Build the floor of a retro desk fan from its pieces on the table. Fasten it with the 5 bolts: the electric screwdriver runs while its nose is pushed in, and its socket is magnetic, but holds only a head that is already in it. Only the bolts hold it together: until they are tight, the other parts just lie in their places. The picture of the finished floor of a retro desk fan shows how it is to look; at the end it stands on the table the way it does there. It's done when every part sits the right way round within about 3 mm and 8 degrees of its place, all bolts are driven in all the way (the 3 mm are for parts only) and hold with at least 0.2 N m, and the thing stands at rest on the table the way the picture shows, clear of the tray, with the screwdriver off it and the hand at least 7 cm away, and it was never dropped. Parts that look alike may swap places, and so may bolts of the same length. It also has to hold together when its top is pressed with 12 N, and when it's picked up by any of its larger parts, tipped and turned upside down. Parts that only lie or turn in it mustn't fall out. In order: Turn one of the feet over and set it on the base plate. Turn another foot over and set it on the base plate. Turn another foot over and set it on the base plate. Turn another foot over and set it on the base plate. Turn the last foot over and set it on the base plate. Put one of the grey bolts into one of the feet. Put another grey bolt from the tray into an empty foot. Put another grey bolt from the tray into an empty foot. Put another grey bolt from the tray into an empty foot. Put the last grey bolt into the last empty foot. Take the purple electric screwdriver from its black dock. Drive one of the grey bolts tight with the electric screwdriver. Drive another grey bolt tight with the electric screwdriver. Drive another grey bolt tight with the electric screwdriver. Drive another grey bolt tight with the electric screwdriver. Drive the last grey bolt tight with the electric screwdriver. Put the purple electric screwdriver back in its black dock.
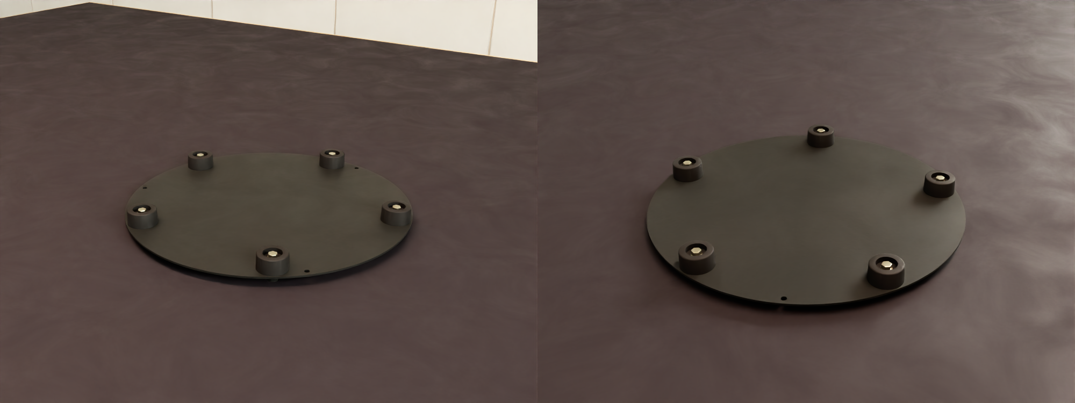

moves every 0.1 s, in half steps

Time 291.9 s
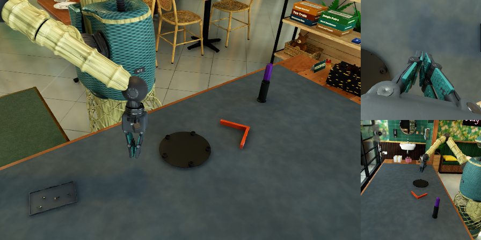C538 R469682444498598479400499504006e368569484

R594524532536462500500e557558444
R589530529532464502500
R577532526528470502500
R560532522522478503500
R542526516516484501500
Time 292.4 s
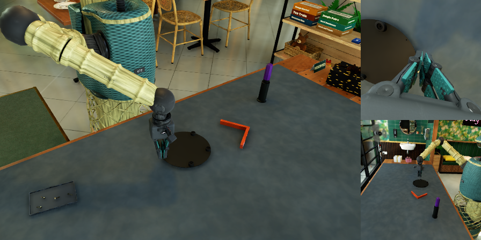C538 R491690452498600506403499474006e385582472

R523518508509492501500
R508510503
R503504502501500498500
hold
hold
